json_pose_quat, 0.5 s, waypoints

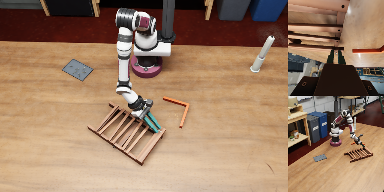R 404 65 59, 35 57 -74, -85 53 0, 12. Camera 903 62 1084, -55 -5 -84, -6 100 -3
{"arm": {"position": [0.404, 0.065, 0.059], "rotation": [0.314, -0.452, 0.816, 0.175], "gripper": 0.012}}

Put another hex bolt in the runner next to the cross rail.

{"arm": {"position": [0.401, 0.060, 0.072]}}
